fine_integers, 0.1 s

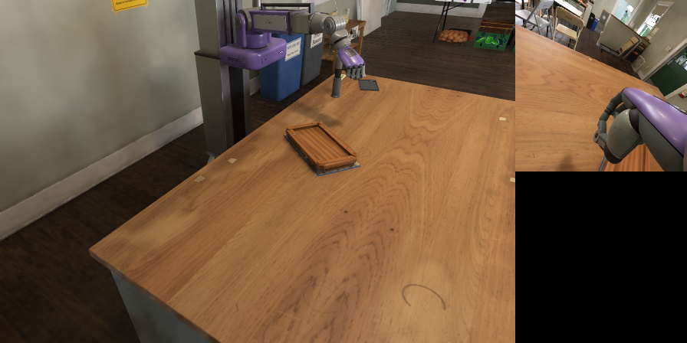R 697 -214 204, 4 11 -99, 90 -43 -1, 0, tips 18 43 103, 20 54 103, 7 32 70, -8 29 64, -17 31 56. Base. Camera 1141 -1509 698, -48 66 -58, 82 57 -2
69672,-21411,20400,-25939,-16440,-1472,0,1786,4330,10255,1953,5402,10289,673,3212,6999,-824,2856,6408,-1709,3074,5635,0,0,0

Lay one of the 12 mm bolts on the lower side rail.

70763,-26714,19122,-27688,-13728,-1442,0,1833,4800,9939,2054,5103,10067,665,3196,7030,-865,2879,6272,-1650,3095,5759,0,-4,1
